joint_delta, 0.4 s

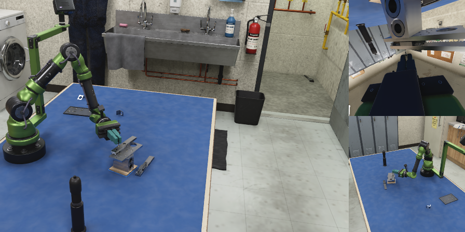R joints -45 42 -15 127 -121 91 -39, 414 -5 130, 65 -76 -4, 76 65 0, 6. Camera 770 -1210 832, -10 90 -42, 99 14 6

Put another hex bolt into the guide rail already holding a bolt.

R514523496519479498550494
